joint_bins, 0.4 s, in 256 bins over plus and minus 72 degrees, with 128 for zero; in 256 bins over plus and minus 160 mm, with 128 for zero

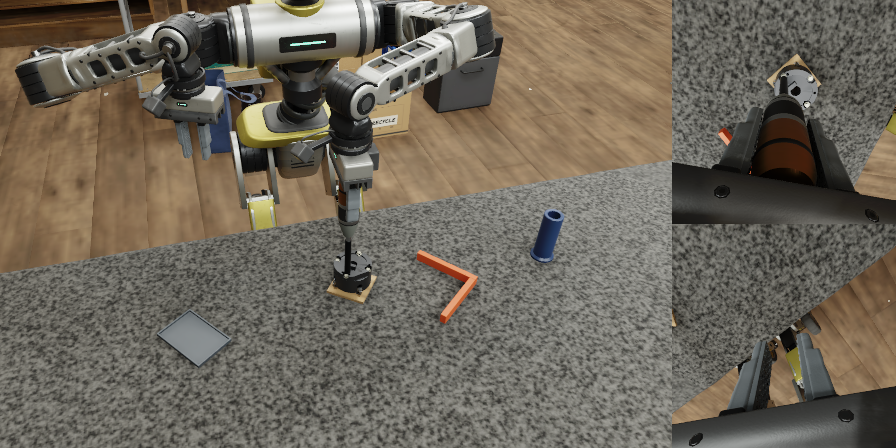R joints 89 66 -63 129 107 -110 91, 314 -252 267, 0 0 -100, -42 -91 0, 24. L joints 107 7 -102 73 -71 85 -28, 481 -13 223, 0 0 -100, -100 3 0, 38. Torso joints 370. Base. Camera 1242 -236 842, -74 20 -64, 25 97 1

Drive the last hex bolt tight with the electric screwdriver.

128 128 128 128 128 128 127 56 134 143 127 155 130 125 139 64 128 128 128 128
